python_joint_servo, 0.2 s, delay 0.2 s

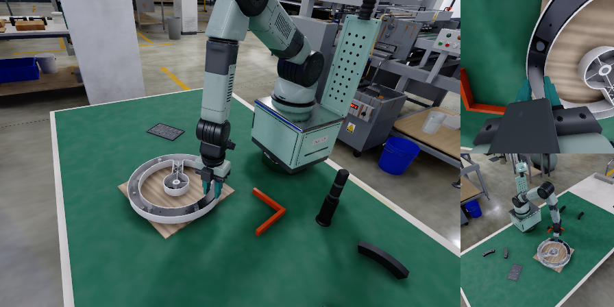R joints -10 50 6 121 -23 11 2, 379 71 54, -1 0 -100, 57 -82 -1, 28. Camera 659 572 616, -45 -68 -58, -85 52 6
arm.servo_j([-0.169, 0.864, 0.103, 2.109, -0.396, 0.193, 0.027])
arm.gripper.move(0.028)

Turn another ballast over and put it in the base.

arm.gripper.move(0.042)
